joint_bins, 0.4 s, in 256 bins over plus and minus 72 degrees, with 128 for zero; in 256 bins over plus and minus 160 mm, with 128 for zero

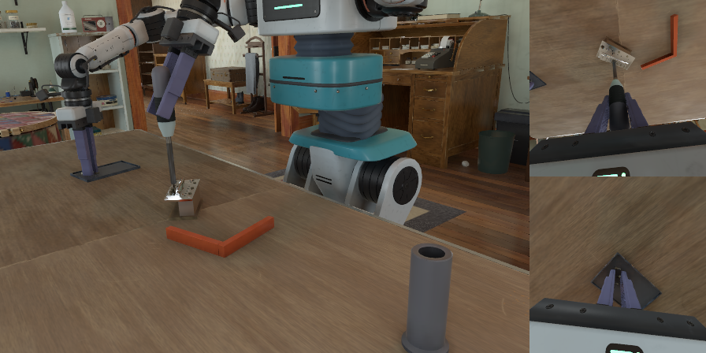R joints 83 41 -102 68 -89 72 72, 559 -319 15, 0 0 -100, -71 -71 0, 13. L joints 96 27 -91 112 65 -86 86, 510 65 202, 50 0 -86, 0 100 0, 34. Torso joints 334. Base. Camera 829 835 323, -55 -78 -30, -81 59 -5

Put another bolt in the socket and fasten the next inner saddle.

130 131 128 132 128 130 117 0 128 128 128 128 128 128 128 0 128 128 128 128
